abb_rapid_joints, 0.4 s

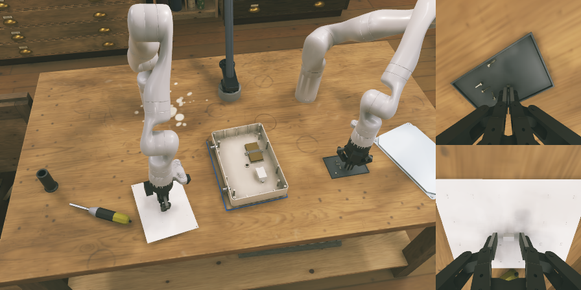R joints 13 41 12 104 -4 34 -78, 522 -319 40, 2 -10 -99, 97 23 0, 39. L joints -40 50 -51 115 60 43 161, 462 374 29, 3 -1 -100, 47 88 0, 2. Camera 1148 -214 1131, -61 8 -79, 14 99 0
T_ROB_R: MoveAbsJ [13.5,41.1,12.5,104.2,-3.9,34.5,-77.6], vmax, fine, tool0;
T_ROB_R: g_MoveTo 38.5;
T_ROB_L: MoveAbsJ [-40.4,50.5,-50.7,115.2,59.5,42.7,160.9], vmax, fine, tool0;
T_ROB_L: g_MoveTo 2.0;

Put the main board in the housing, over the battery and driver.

T_ROB_R: MoveAbsJ [13.5,41.2,12.5,104.3,-3.9,34.1,-77.5], vmax, fine, tool0;
T_ROB_L: g_MoveTo 0.0;
